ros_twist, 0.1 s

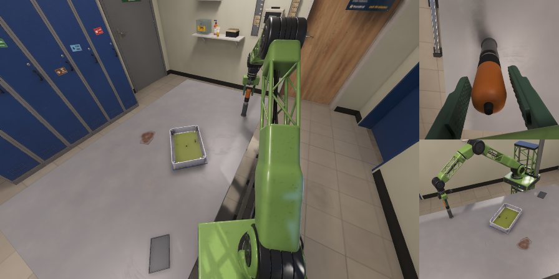R 1012 -174 191, 0 0 -100, 18 98 0, 52. Base. Head -4 46. Camera 20 189 745, 69 -5 -72, -7 -100 0

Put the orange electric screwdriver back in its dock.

twist: {linear: {x: 0.001, y: 0.000, z: 0.009}, angular: {x: 0.00, y: 0.00, z: 0.00}}
gripper: {position: 0.052}
cmd_vel: {linear: {x: 0.000, y: 0.000}, angular: {z: 0.00}}
head: {pan: 0.00, tilt: 0.00}
